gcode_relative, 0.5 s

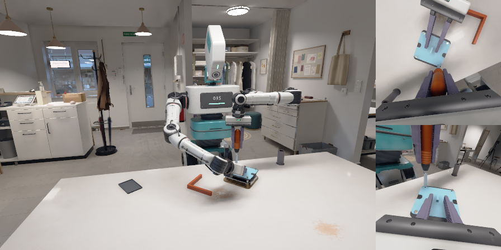R 409 44 65, -60 67 -44, 75 66 0, 35. L 322 59 161, 0 0 -100, -32 -95 0, 31. Base. Camera 1289 -387 535, -96 17 -24, 18 98 -2

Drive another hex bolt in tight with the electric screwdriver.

T2 G91 G1 X-0.1 Y-0.5 Z-2.9 A0.0 B0.0 C0.0 S20.9
